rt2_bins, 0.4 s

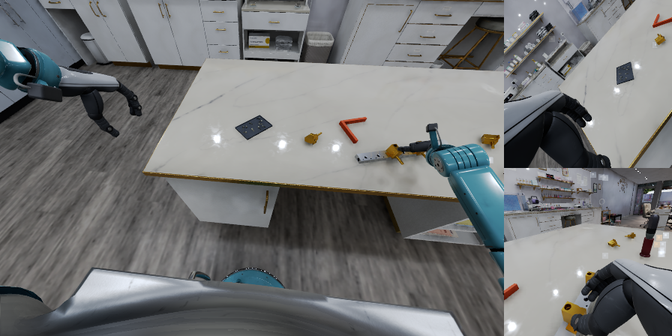R 615 -507 88, 64 22 -74, 32 -95 0, 34, tips 15 22 124, 21 71 125, 4 71 125. L 451 342 272, 0 1 -100, -99 17 0, 60, tips 15 -9 124, 21 -85 125, 5 -84 125. Base. Camera 161 7 538, 57 6 -82, 10 -100 0

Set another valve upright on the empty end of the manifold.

0 101 142 132 131 128 206 92 128 120 128 128 135 128 128 135 128 128 128 128 128 128 128 94 128 128 128 128 128 128 128 128 128 128 128 128
